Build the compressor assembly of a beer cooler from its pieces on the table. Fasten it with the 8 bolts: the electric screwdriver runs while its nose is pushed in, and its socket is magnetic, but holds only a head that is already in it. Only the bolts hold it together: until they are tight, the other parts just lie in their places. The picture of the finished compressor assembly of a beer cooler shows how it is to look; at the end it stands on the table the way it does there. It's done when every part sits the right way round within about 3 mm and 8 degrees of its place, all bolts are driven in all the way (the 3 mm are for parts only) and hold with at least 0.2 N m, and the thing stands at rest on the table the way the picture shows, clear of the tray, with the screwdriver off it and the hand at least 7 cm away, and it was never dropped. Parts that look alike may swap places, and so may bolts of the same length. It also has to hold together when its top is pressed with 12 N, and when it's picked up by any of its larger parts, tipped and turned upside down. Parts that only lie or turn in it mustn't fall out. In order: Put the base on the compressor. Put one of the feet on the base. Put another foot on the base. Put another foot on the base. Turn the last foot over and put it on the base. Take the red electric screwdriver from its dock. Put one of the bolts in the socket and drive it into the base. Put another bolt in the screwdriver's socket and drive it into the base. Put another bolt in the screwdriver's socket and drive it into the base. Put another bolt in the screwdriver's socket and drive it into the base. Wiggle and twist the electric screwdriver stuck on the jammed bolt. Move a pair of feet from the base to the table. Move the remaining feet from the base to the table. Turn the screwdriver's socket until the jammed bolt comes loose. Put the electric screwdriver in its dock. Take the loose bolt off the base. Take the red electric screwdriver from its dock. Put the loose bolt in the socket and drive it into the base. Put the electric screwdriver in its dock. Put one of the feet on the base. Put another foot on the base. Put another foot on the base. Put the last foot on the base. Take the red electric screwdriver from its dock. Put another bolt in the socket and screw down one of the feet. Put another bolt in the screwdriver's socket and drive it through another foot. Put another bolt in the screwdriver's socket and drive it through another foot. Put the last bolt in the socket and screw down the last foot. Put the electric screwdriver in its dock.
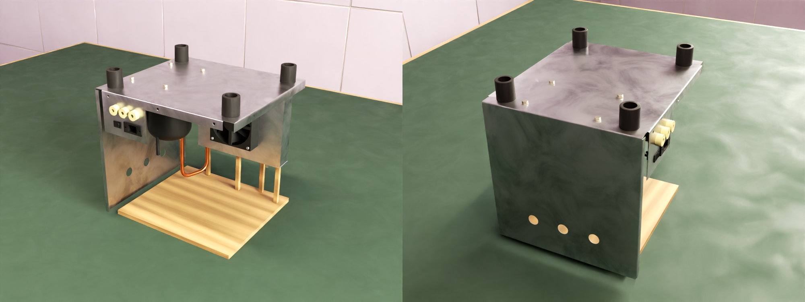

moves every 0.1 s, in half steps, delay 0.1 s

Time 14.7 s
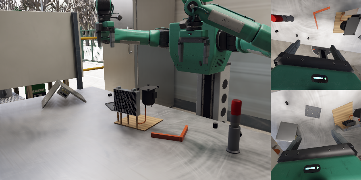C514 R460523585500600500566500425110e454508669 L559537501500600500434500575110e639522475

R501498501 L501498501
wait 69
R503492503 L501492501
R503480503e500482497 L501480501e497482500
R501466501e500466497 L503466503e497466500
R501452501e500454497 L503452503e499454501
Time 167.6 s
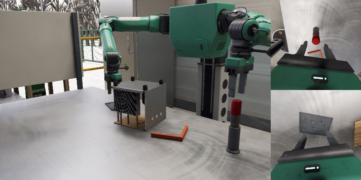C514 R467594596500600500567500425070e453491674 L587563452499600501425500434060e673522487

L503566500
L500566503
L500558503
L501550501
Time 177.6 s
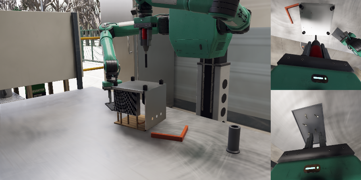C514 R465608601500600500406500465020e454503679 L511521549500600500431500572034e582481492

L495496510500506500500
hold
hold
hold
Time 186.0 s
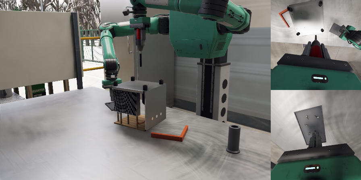C514 R466603600504600493406501465001e454501684 L506521555500600500444500583034e576481496

R521464481472498490500 L486498520500518500500
R524460479470498487500 L484496525500518500500
R525458477468498485500e509496540 L483496523500518500500
R523458477468498485500 L482496522501518501500
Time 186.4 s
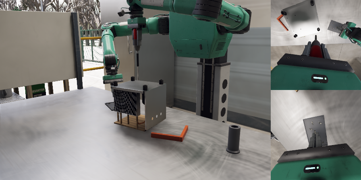C514 R470595595513595472407502463001e456501694 L502521560501600500455500590034e571481501

R521456476467498487500 L482496522501518501500
R524456476467498487500 L485494522499520501500
R524456476465498485500 L485494522499520501500e479494521
R525454477465498485500 L485496522500518500500
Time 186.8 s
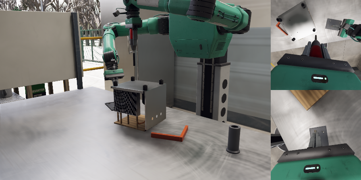C514 R474586590523584450408502461001e459502702 L497520565500600500469500595034e567481505

R525454477465498485500 L483498523500518500500
R525454477467498484500 L483498523500520500500
R525454477467496484500 L483496523501520501500
R525452480467496487500 L483496520501518501500
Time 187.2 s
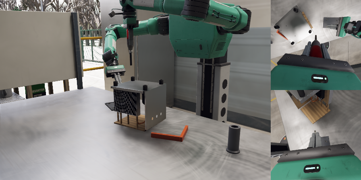C514 R479577585533565432409502459001e462506709 L493521570500600500483500599034e562481510

R522452480467498487500 L485496519500516500500
R522452480465498485500 L483498520499516501500
R522452480465498485500 L485498519499516501500
R521450481467498487500 L488498516500514500500
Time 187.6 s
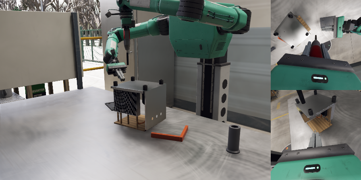C514 R483567581539543419410501457001e466513714 L488521574500600500495500600034e558481514

R520452480470498487500 L492500512500510500500
R518458484474498489500 L495500510501508501500
R516466488478498490500 L495500510501508501500
R513476494483498493500 L498498507500506500500
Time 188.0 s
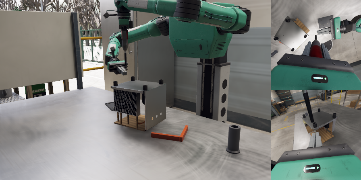C514 R486558578543523413410500456001e468521715 L486522577500600500502500600034e556482517

R510486496490500495500 L501498504
R506494497496500498500 L501498501
R504496499 L501500501500502500500
hold
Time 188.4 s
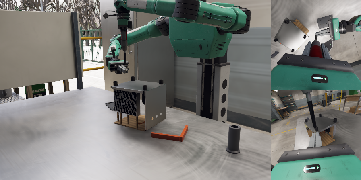C514 R487556577544518412411500455001e469523715 L486522577500600500504500600034e555482518

hold
hold
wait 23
L506498500
L508506500
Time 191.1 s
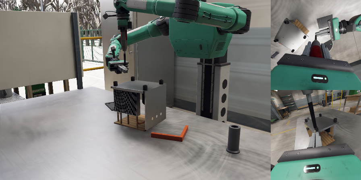C514 R487556577544518412411500455001e469523715 L486522577500600500504500600034e555482517

L510512502
L507512502e501504499
Re496498496 L503508500500494500500
L501504499500480500500
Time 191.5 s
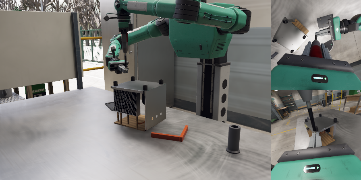C514 R487557577544518412411500455001e469523715 L486525578500600500503500600034e556483517

L503502497501468501500
L506502497501462501500
L509500498500462500500
L507500502497462500500
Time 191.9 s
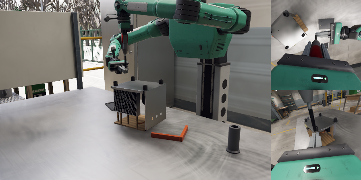C514 R487557577544519412411500455001e469522715 L487526577500600501476499597034e556483516

L504500504500462500500
L501498504500462500500
L500498503500462500500e497494505
L500500500501462501500
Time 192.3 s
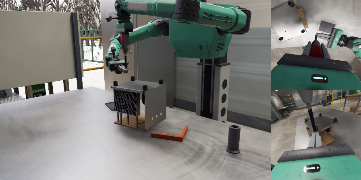C514 R487557577544519412411500455001e469522715 L486526578501600499447501585034e556482517

L500500497501462501500
L503500497501462501500
L506498497501462501500
L506498500500462503500
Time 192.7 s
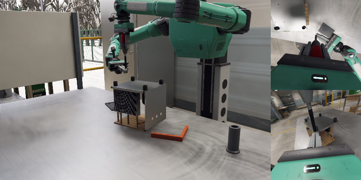C514 R487557577544519412411500455001e469522715 L487526577501600500427501568034e556482517

L504498502500462503500
L503496503500462500500e500492503
L503496503501462501500
L501496501501462501500
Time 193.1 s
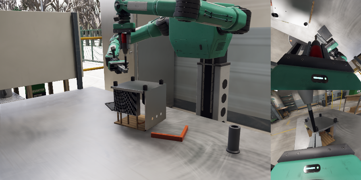C514 R487556577544518412411500455001e469522715 L487526578501600499411501545034e556481517

L503498500501462501500
L503498500501462501500
L503496500501462501500
L503496500501462501500
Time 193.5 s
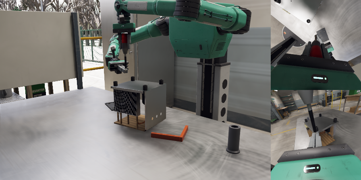C514 R487556577544518412411500455001e469522715 L487526578501600500402501517034e556481517

L503496500501462501500
L503496500501462501500e501494501
L504496499500468500500
L504496502499490501500
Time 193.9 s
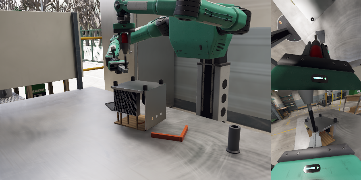C514 R487557577544518412411500455001e469523715 L487526577501600500400501490034e557480517

L504496502500512503500
L506498500501526501500
L504496499501530501500
L503494500500520500500
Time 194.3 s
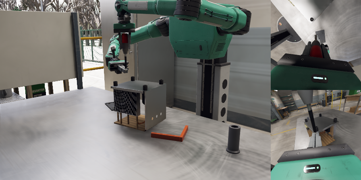C514 R487556577544518412411500455001e469523715 L487526577500600500400500507034e557480516

hold
hold
L503494500
hold
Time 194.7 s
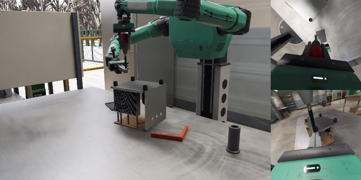C514 R487556577544518412411500455001e469523716 L487526578500600499400500508034e556480517

hold
hold
hold
hold
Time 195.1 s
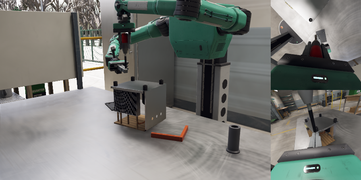C514 R487556577544518412411500455001e469523715 L487526578500600500400500508034e556480517

hold
hold
hold
hold
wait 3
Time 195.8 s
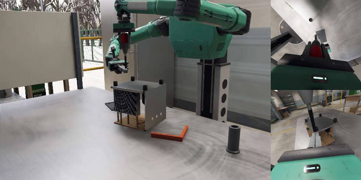C514 R487556577544518412411500455001e469523715 L487526578500600500400500508034e556480517

hold
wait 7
L504498499
L504502499
hold
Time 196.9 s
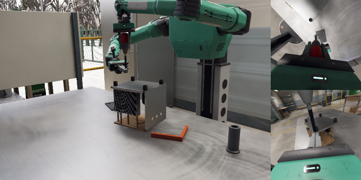C514 R487557577544518412411500455001e469523715 L487526578500600500400500508034e557480516

R503496500500500500514 L503500500
R503496500
hold
hold
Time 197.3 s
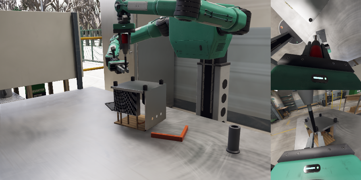C514 R487556577544518412411500455015e469523715 L487526578500600500400500508034e557481517

hold
R501498504 L504492499
R498496510 L506488495
R495494515 L511486482
R492494521 L517486466
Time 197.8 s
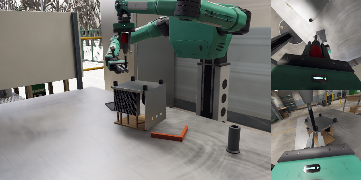C514 R486556579544518412411500455015e469522717 L487525576500600500400500508034e558480515

R492494518 L527488443
R495494512 L534492424e543500449
R500496506 L537500413
L539506409
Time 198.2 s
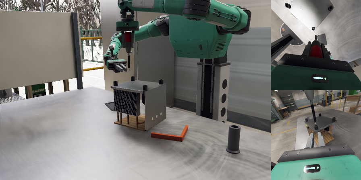C514 R484555582544518412411500455015e471519719 L493524561500600500400500508034e567480504

L538508407
L538504404e561506451
L541504407
L542504406
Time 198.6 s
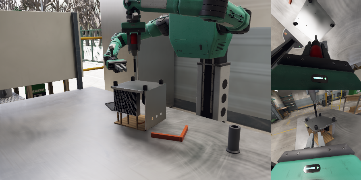C514 R484556582544518412411500455015e471520720 L501526541500600500400500508034e581483493

L542506406
L541506405
L537506413e557506471
L534508418
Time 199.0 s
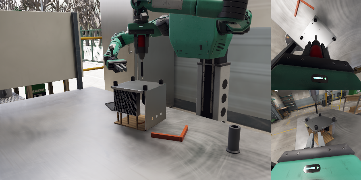C514 R484555582544518412411500455015e471520720 L510529518500600500400500508034e595485485

L528514438
L521520457
L511520477
L505516490
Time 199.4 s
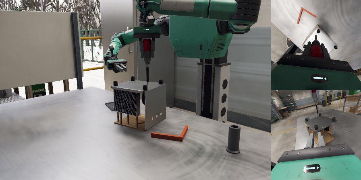C514 R484555582544518412411500455015e471520720 L513533510500600500400500508034e602488482

L503510500
L503504503
hold
L503498500
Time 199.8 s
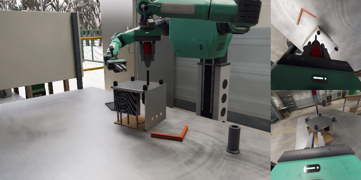C514 R484555582544518412411500455015e471520720 L513535510500600500400500508034e602489482

hold
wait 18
L504498502
L505500503
L505500503
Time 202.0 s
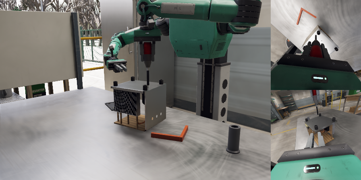C514 R484555582544518412411500455015e471520720 L513535510500600500400500508034e602489482

L504500504
L503502503
L504502502
L504502502
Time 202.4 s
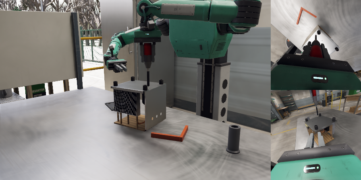C514 R484555582544518412411500455015e471520720 L514536511500600500400500508034e602490481

hold
L503498500
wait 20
L503498500
L503500500
L503502500
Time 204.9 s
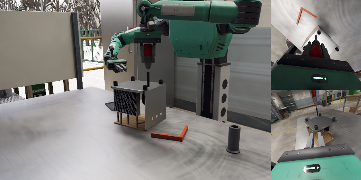C514 R484555582544518412411500455015e471520720 L514537511500600500400500508034e602490481

L504502499
hold
L506498500
L505498503
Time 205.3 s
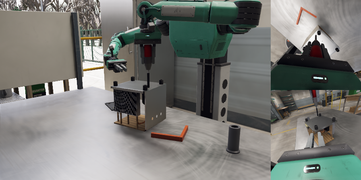C514 R484555582544518412411500455015e471520720 L514538511500600500400500508034e602491481

hold
L503498503
L501498501
L500498500
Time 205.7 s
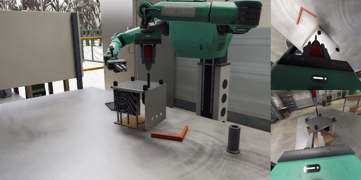C514 R484555582544518412411500455015e471520720 L514538511500600499400500508034e602491481

L500498497
hold
L503496497
hold
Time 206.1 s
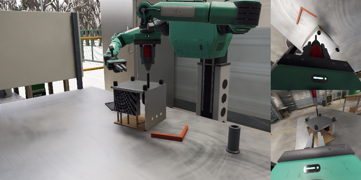C514 R484555582544518412411500455015e471520720 L513538511500600500400500508034e602491481

L504496502
hold
L504498502
hold
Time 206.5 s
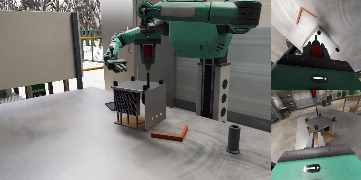C514 R484555582544518412411500455015e471520720 L514538511500600500400500508034e602491481

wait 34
L503500500
L503504500
L503506500
L503508500
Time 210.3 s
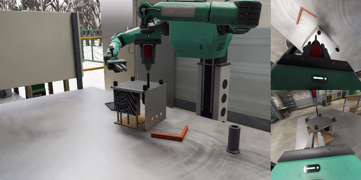C514 R484555582544518412411500455015e471520720 L514538511500600500400500508034e602491481

L503510500
L503510500
hold
hold
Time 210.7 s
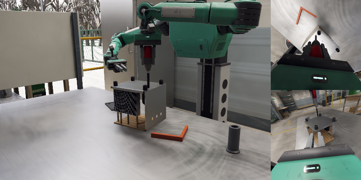C514 R484555582544518412411500455015e471520720 L514539511500600500400500508034e602491481

hold
L503508500
hold
hold
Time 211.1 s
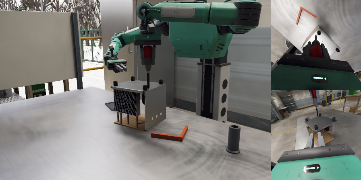C514 R484555582544518412411500455015e471520720 L514539511500600500400500508034e602491481

hold
hold
hold
hold
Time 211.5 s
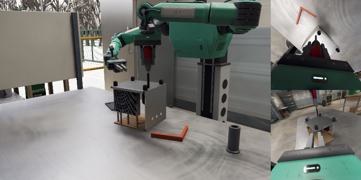C514 R484555582544518412411500455015e471520720 L514539511500600500400500508034e602491481

hold
hold
R501500501501502501500 L503508500
R500504503504502502500
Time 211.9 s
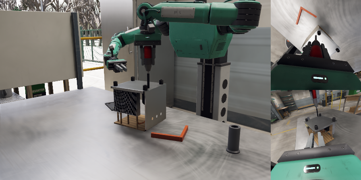C514 R484555582544519412411500455015e471520720 L514539511500600500400500508034e602491481

R500512506510504502500
R498520507517506501500
R498528510524508503500 L503508500
R492534512528510504500
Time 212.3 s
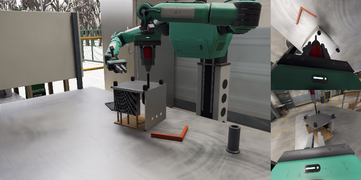C514 R483560584540530413409504460015e470516720 L514540511500600500400500508034e602492481

R491538514532512506500
R491538516534514505505
R490538519534514505500 L504508499
R492538521534514505500
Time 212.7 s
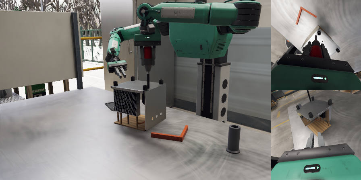C514 R481568587531548418405509469020e467507719 L514540511500600500400500508034e602492481

R492536518534512505500
R492536518537512505500e480466469
R492538518537514505500 L503508500
R492540518534514505500
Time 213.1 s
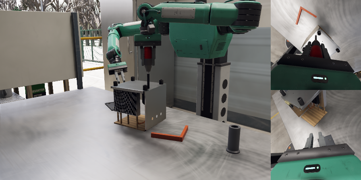C514 R479576591522569431403512480020e464500714 L514540511500600500400500508034e602491481

R490540519534514505500
R490538519535514506500
R492536521535514506500e481494458
R493534519534514505500
